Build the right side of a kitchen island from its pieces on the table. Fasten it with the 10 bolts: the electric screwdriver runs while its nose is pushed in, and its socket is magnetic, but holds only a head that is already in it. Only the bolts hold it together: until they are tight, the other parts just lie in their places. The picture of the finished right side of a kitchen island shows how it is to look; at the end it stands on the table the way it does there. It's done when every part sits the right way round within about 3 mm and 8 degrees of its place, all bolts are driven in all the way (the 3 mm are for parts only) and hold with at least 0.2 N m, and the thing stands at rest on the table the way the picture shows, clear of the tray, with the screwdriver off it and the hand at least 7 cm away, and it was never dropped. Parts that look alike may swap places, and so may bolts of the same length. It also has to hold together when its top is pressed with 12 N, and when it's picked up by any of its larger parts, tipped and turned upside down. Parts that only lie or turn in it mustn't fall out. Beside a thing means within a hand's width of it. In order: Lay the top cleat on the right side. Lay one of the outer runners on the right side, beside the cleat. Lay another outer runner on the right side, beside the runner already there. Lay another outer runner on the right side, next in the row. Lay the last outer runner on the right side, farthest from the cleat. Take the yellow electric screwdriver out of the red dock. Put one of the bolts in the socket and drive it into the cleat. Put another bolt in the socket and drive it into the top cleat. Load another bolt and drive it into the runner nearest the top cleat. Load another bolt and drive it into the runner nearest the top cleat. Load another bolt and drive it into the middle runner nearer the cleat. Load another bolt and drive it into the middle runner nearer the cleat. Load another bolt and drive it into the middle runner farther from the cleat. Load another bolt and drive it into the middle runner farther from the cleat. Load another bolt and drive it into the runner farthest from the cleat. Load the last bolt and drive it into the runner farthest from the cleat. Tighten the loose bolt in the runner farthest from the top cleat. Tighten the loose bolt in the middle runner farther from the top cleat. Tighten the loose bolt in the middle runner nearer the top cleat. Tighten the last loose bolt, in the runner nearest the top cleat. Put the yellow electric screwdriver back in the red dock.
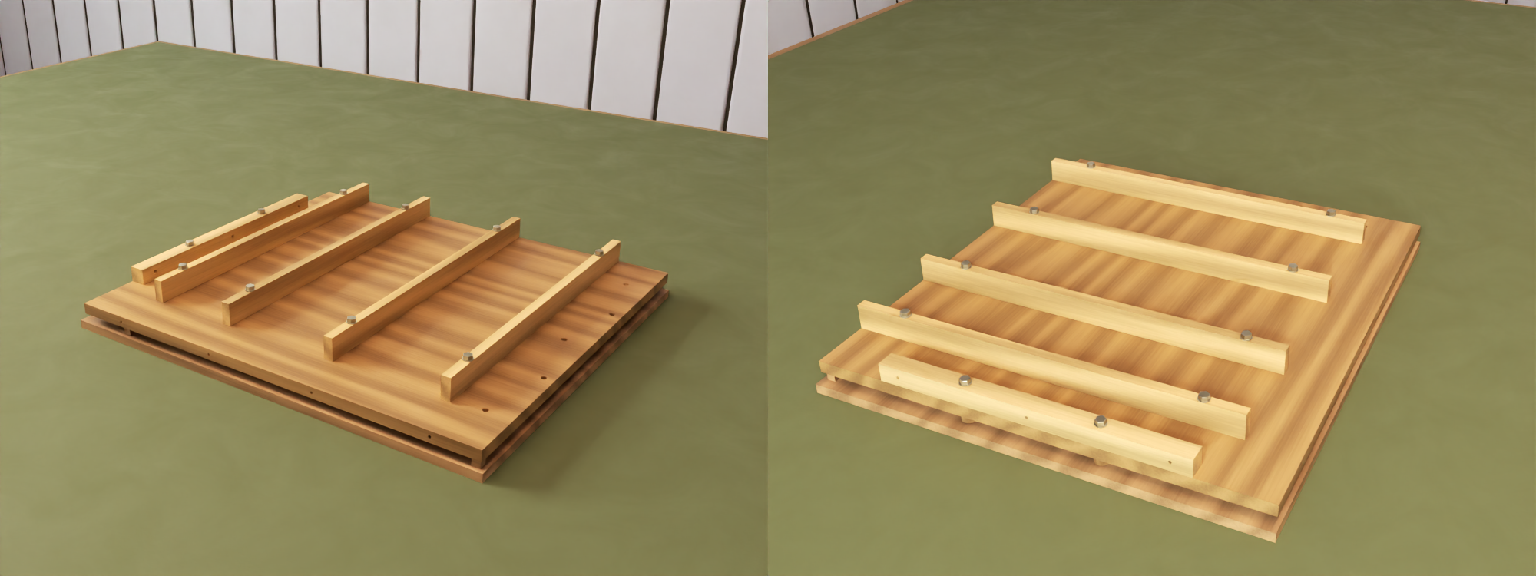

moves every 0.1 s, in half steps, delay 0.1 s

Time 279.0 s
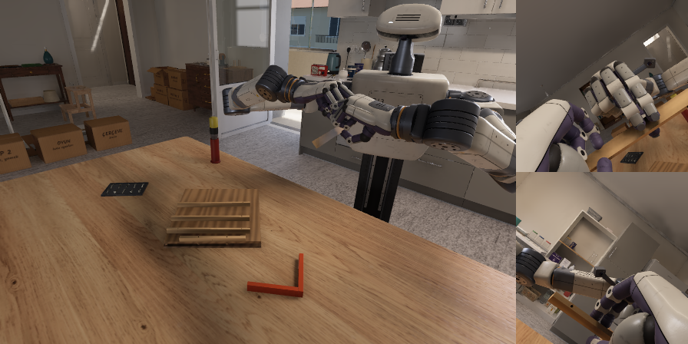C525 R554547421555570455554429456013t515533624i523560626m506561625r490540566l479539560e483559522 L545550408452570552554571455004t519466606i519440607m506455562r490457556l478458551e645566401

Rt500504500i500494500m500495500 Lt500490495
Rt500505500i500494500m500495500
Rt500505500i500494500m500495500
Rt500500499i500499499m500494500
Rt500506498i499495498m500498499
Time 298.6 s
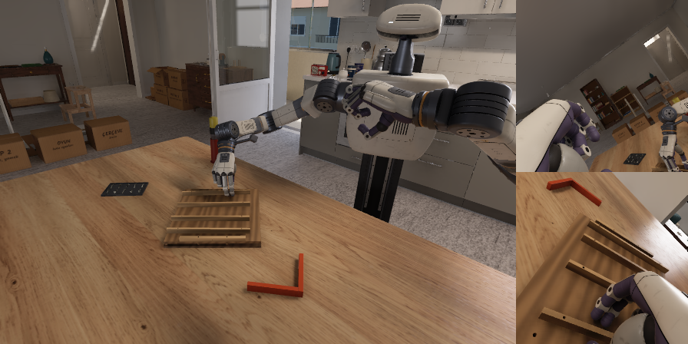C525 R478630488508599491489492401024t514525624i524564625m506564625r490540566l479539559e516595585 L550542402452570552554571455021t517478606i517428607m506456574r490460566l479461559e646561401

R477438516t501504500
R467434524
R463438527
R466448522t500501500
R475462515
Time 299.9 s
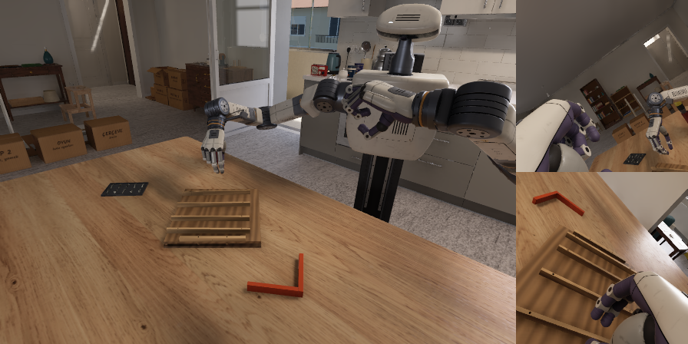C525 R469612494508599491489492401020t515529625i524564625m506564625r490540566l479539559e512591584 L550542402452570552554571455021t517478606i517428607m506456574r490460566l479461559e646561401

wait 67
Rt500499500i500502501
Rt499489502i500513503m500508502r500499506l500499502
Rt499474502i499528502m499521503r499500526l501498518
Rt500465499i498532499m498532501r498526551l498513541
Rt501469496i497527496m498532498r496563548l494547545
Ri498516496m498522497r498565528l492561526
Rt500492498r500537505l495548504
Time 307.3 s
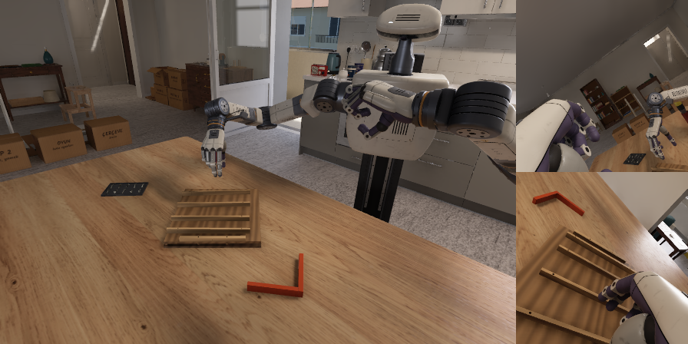C525 R469612494508599491489492401093t515493624i521601625m505599626r487579623l475565608e512591584 L550542402452570552554571455021t517478606i517428607m506456574r490460566l479461559e646561401

Rr501515498l499524494
Rl500510495
Rm500501500l500505497
hold
hold
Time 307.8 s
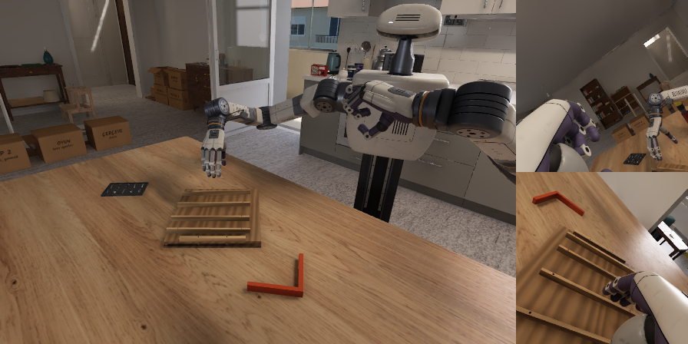C525 R469612494508599491489492401096t515488623i521606624m504606625r488607622l473601604e512591584 L550542402452570552554571455021t517478606i517428607m506456574r490460566l479461559e646561401

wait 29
L503500499
R496490494 L518508495500492496500i500501500
R493476486 L538520489500480491500i500500501e570518486
R488460474 L565534484500466487500t500497499i500502499r500500499
R486450467 L583542479500458485500t501494499i501505499m500500497r500500497l500500498
R485444462e456454475 L592548477500452480500t501493498i501506498l501500497e655516499
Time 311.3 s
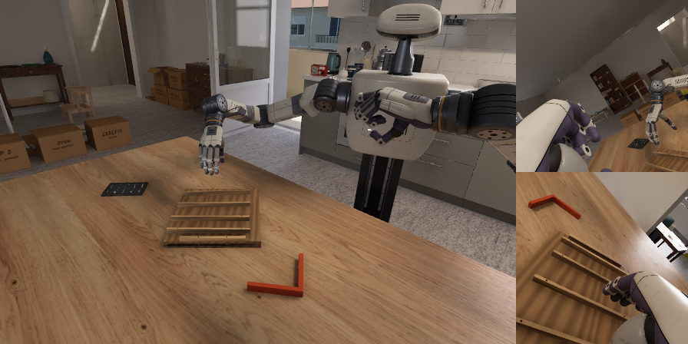C525 R467606490508599491489492401096t515488623i521606624m504606625r488607622l473601604e507587581 L560548399449574543567566466017t517475606i517431607m506456573r490460565l479461559e665566398

R483442461 L595548476501450478500t500496499m500500497r500500497
R482446463 L597548476501450478500t500496499i500504499m500500497r500500497l501500497
R484452468 L596548478500450480500t500498500i500502500m500500497r500500497
R487462476 L597550476498450479500t500497500i500503500m500500497r500500497l500500498
R490474484 L597548476499450478500t500498500m500500497r500500497l500500498e624468546
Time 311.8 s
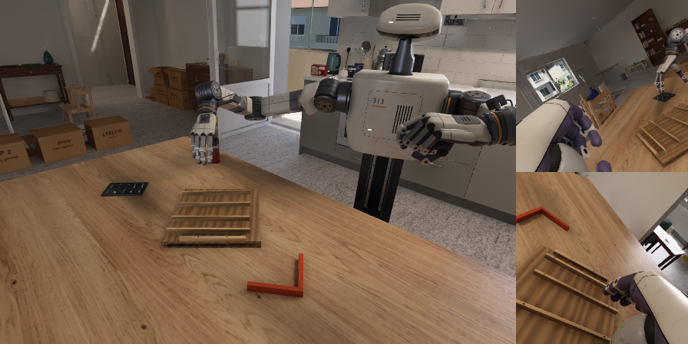C525 R463594481508599491490492401096t515488623i521606624m504606625r488607622l473601604e498577575 L583560393449583521585553499008t517469605i518436606m506456568r490460560l480461555e699565403

R495486491 L596546478499452478500t500503502i500498502m500500506r500500504l500500503
L595546480501452478500t500503502i499498502r500500507l500500505
R498500499 L595550480501450478500t500502501i500499501l499499504
L593552479501450478500i500500501m500500502l500500503
L592554477499450478500t500497499i500503499r499500500l500500501
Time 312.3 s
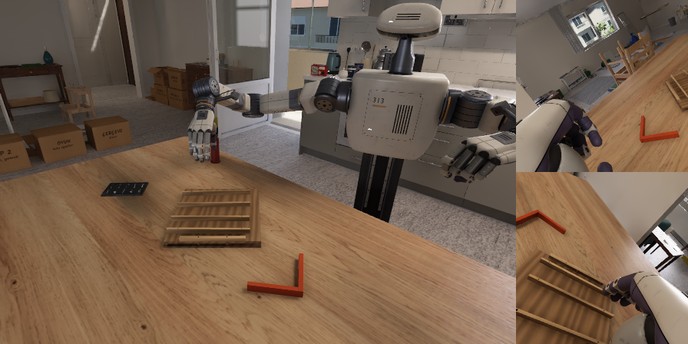C525 R463592480508599491489492401096t515488623i521606624m504606625r488607622l473601604e497575574 L606572387460591502586537535009t517470606i518435608m506456574r490460566l479460559e723558417

L593552475499450478500t501495498i501505498m500500497r500500497l500500498
L593552475499450478500t501493498i501506497r500500497l500500497
L592550472499450478500t501496499i501504499m500500497r500500497
L588550472501452478500t500497499i500503499m500500497r500500497l501499498
L581546473500456480500t500499500i500501500m500500497r500500497l501499498
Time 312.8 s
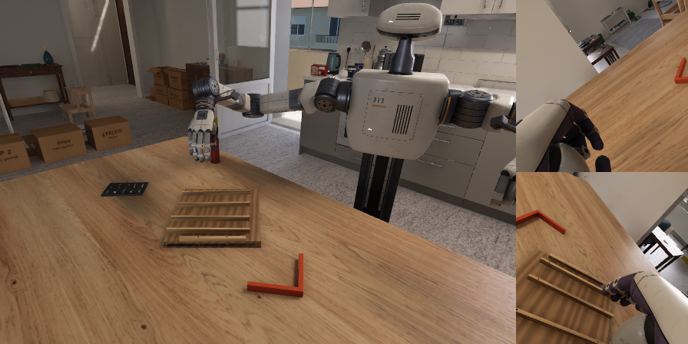C525 R463592480508599491489491401096t515488623i521606624m504606625r488607622l473601604e497575574 L629585380478597489570523568000t518464604i519441606m506456570r490460562l479460556e735556428

L567540480499462484500t500497499i500503499m500500497r500500497l500499498
L548528487500472487500t499503502i499498502m500500506r500500504l500501504
L525516494r500499504
L510506498500494496500r500499504
Lt500502501i500499501r500500502
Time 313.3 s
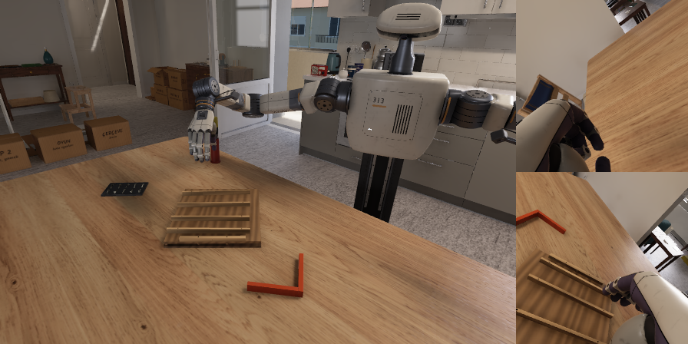C525 R463592480508599491489492401096t515488623i521606624m504606625r488607622l473601604e497575574 L640591377489598486557518580002t517465606i518440607m506457574r490459565l479461559e737556432

L500500500
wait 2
B499497498
B496487489
B490472476
B485459465
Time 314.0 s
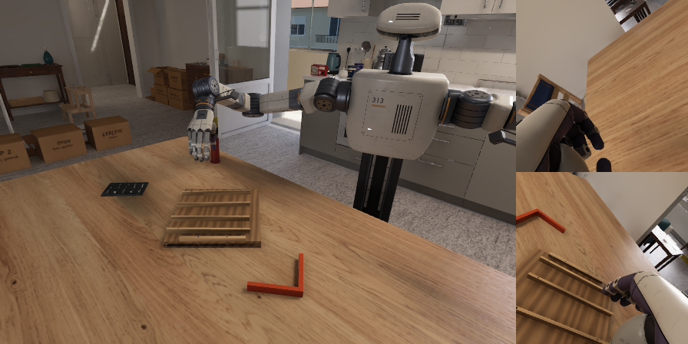C525 R460591485507599491488492401096t515488623i521606624m504606625r488607622l473601604e495575582 L636592378489598486558518580003t518466606i518440608m506456575r490460566l479461559e731556432

B484453460
B487456463
B491467473
L505504494 B496484487
B497489490
